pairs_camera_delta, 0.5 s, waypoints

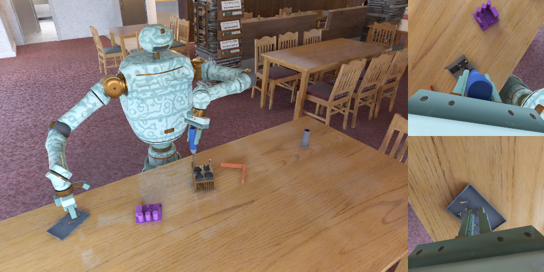R -551 328 1181, 2 86 52, 53 43 -73, 13. L -51 20 1295, -20 94 27, -77 -32 55, 32. Base. Camera 930, -2 -85 -52

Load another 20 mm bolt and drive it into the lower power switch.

R: position x=+0 y=+0 z=+0 | L: position x=+1 y=+6 z=+4 rotation rx=+0.0 ry=+0.0 rz=+0.0 grip=-32
